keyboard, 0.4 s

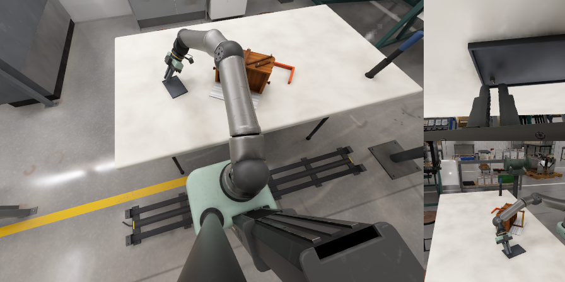R -257 594 658, -57 74 -35, 52 0 -85, 10. Base. Camera 623, 0 91 40, 100 0 0

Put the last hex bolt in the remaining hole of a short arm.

> f5 e1
